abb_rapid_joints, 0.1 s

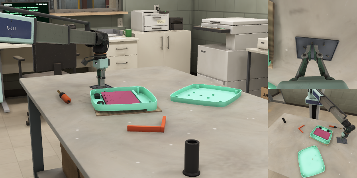R joints -44 81 228 228 -1 -81 31, 700 620 34, 0 0 -100, -22 98 0, 8. Torso joints 675. Base. Camera 56 -1239 473, 40 89 -23, 91 -41 -1
MoveAbsJ [-43.9,81.0,227.6,227.6,-0.8,-81.2,31.1], vmax, fine, tool0;
g_MoveTo 8.0;
Set_torso [675.0];
Set_base [0.0,0.0,0.0];

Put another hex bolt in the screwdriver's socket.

MoveAbsJ [-43.9,80.8,228.1,228.1,-0.8,-81.0,31.1], vmax, fine, tool0;
g_MoveTo 9.0;
